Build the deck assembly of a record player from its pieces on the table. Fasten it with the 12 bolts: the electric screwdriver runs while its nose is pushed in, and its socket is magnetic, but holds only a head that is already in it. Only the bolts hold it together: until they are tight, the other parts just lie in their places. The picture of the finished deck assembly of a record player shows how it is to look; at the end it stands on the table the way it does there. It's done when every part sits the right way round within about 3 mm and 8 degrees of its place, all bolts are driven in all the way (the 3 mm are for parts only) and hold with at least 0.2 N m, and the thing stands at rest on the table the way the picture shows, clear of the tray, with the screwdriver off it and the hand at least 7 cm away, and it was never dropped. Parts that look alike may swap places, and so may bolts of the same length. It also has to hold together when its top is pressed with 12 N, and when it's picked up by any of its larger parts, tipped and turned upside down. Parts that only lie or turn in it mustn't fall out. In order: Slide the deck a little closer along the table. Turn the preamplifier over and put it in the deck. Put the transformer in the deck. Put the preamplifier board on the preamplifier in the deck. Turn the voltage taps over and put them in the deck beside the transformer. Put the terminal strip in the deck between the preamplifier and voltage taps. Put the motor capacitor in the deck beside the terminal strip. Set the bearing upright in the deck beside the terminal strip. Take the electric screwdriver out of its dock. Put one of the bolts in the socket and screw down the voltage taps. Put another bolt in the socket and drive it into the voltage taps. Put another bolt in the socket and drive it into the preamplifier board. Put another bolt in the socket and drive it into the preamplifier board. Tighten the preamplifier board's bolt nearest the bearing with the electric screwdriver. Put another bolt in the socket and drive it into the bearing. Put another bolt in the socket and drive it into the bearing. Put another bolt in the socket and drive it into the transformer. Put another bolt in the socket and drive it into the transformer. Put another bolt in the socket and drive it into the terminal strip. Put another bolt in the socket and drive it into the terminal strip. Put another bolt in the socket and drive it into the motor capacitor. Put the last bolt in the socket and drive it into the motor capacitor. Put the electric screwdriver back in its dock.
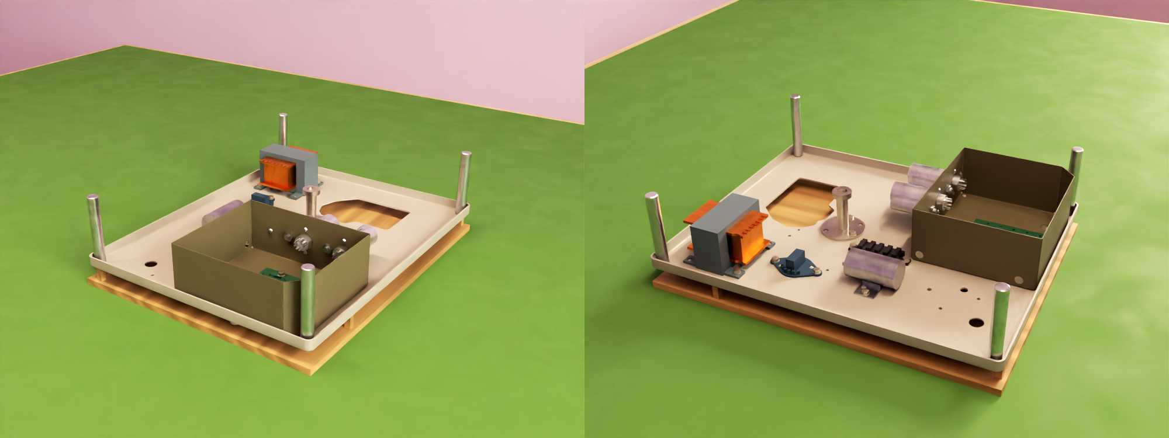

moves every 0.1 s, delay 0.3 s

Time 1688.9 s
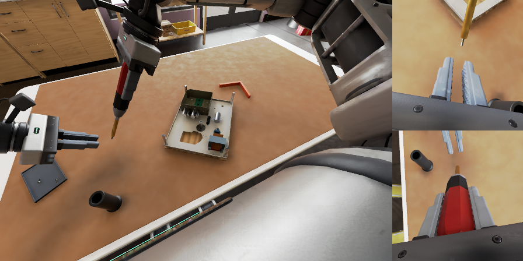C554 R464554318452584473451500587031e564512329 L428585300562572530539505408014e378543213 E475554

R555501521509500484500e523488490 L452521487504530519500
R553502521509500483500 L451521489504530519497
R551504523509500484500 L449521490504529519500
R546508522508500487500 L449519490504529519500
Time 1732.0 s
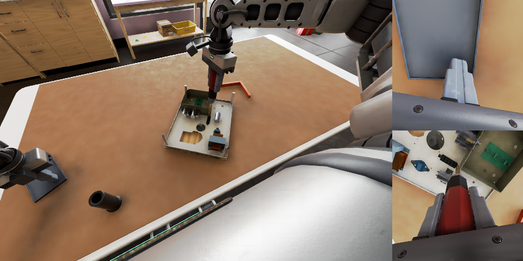C554 R520579355498600499450500587031e585517323 L380620286500600501578499563000e378544216 E475554

L499499499
L500495500
L500493501
hold
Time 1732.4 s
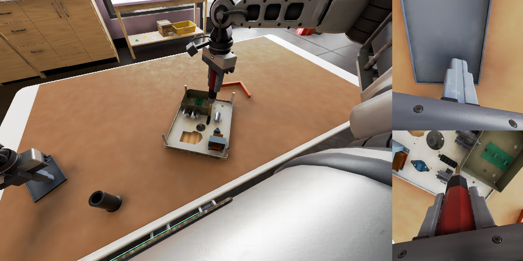C554 R520579355498600499450500587031e585517323 L378620285500600500578500563000e378544216 E475554

L500498500
hold
hold
hold
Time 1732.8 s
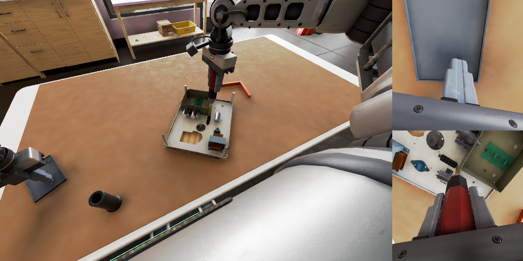C554 R520579355498600499450500587031e585517323 L378618285500600500578500563000e378543216 E475554

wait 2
L500500500500500500514
R500501500 L502500498500504500509
R500505500 L504499495500511500507
R500507500 L505498494500515500500
R499508500 L505497495500515500500
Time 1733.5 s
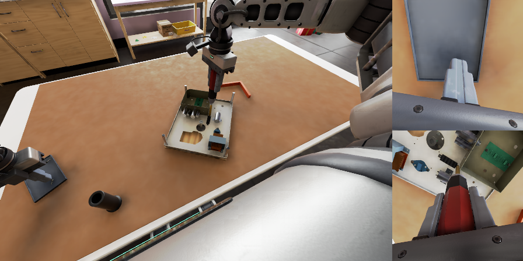C554 R520579355498600499450500587031e585517323 L378618285500600500579500561014e378543215 E475554

L504498497499511500500
R500505500
L501500501500501500500
R500506500
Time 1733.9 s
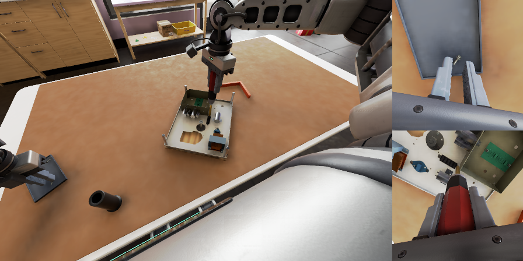C554 R520580355498600499450500587031e584517324 L380617283500600500589500545016e378542214 E475554

L500500500
hold
hold
R501506500
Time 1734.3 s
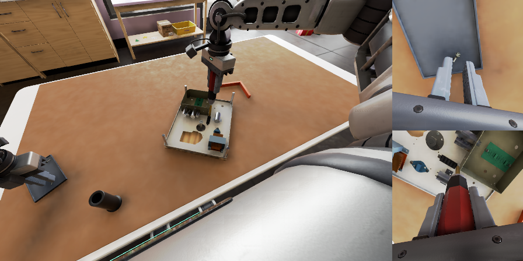C554 R520581355498600499450500587031e584517324 L380617283500600500590500543016e378542214 E475554

hold
hold
R500506500
hold
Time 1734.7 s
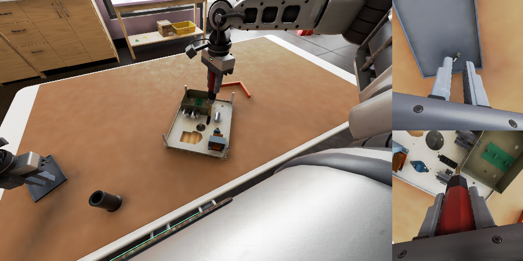C554 R520581355498600499450500587031e584517324 L380617283500600500590500543016e378542214 E475554

hold
R500506499
hold
R500506500
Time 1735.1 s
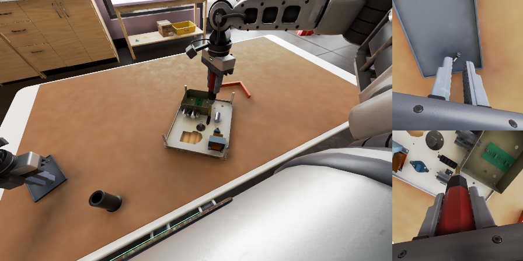C554 R520581355498600499450500587031e584517324 L380617283500600500590500543016e378542214 E475554

hold
R501507500
hold
R500507500
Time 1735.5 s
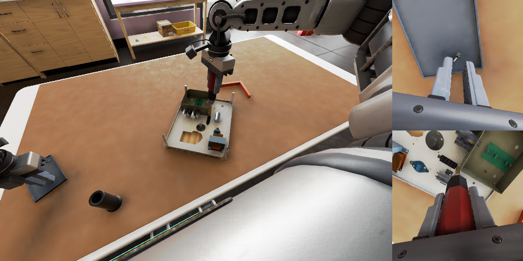C554 R520581355498600499450500587031e584517324 L380617283500600500590500543016e378542214 E475554

hold
hold
hold
hold
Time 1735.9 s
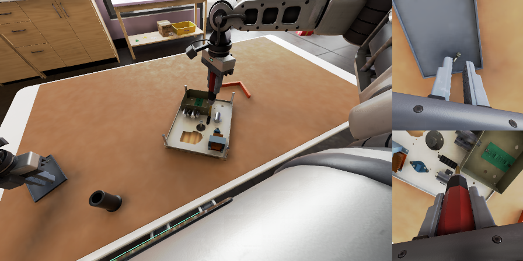C554 R520581355498600499450500587031e584518324 L380617283500600500590500543016e378542214 E475554

R501507500
hold
hold
R500507500
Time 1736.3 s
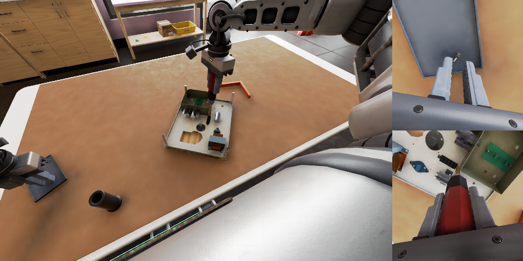C554 R520581355498600499450500587031e584518324 L380617283500600500590500543016e378542214 E475554

R500508500
hold
R500508500
hold
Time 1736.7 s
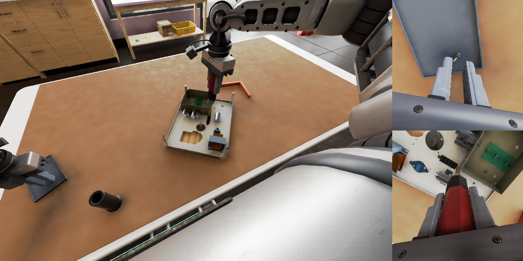C554 R520581355498600499450500587031e584518324 L380617283500600500590500543016e378542214 E475554

R500507500
hold
R500507500
R499507499
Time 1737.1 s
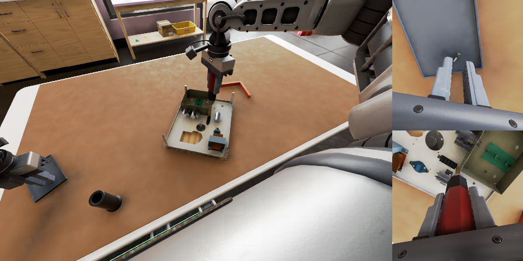C554 R520581355499600499450500587031e584518324 L380617283500600500590500543016e378542214 E475554

hold
R500507500
R501507500
hold
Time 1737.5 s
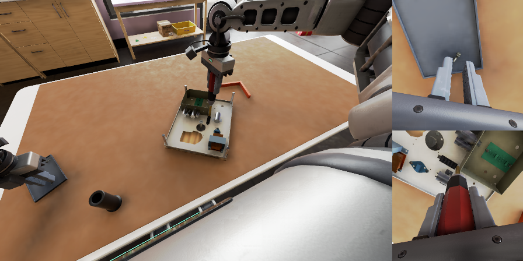C554 R519581355499600499450500587031e584518324 L380617283500600500590500543016e378542214 E475554

hold
hold
hold
hold
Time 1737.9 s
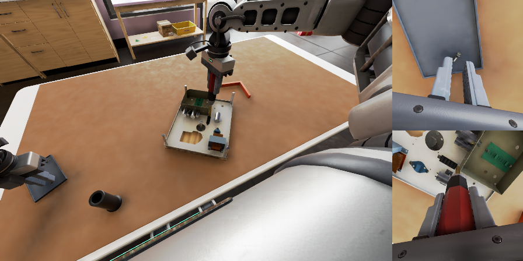C554 R520582355498600499450500587031e584518324 L380617283500600500590500543016e378542214 E475554

hold
hold
hold
hold
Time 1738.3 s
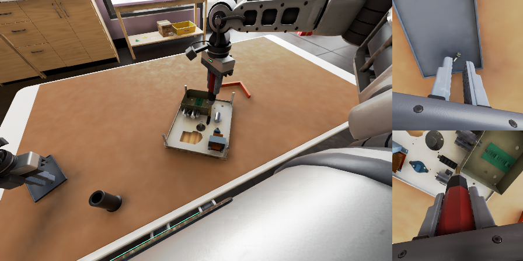C554 R520582355499600499450500587031e584518324 L380617283500600500590500543016e378542214 E475554

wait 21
L500501500500501500495
R500502500 L499504499500509500500
R500497500 L497507497500518500500
R500492501 L497508497500520500500
R500488501 L498508497500516500500
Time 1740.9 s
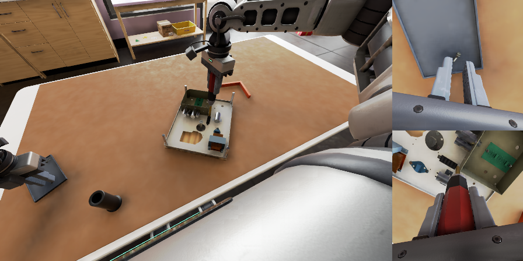C554 R520582355498600499450500587031e584518324 L380617283500600500591500542011e378542214 E475554

R501476500e501489497 L499508499500509500500
R502469499 L500507500500503500503e500500503
R500464499
R497462497499500501500 L500501500500500500487
